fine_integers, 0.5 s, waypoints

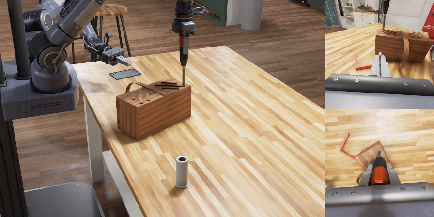R 592 -213 1074, 1 0 -100, 0 -100 0, 32. L 437 97 929, 49 -85 -18, -87 -50 -1, 2. Base. Camera -83 -1859 1673, 30 85 -44, 94 -34 -1
59179,-21256,107446,31368,34,81,3159,43666,9660,92947,17466,-10195,14658,178,0,0,0

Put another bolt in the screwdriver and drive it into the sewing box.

59188,-21263,107055,31398,27,128,67,43594,8687,93536,17414,-10080,14669,43,1,-14,-1
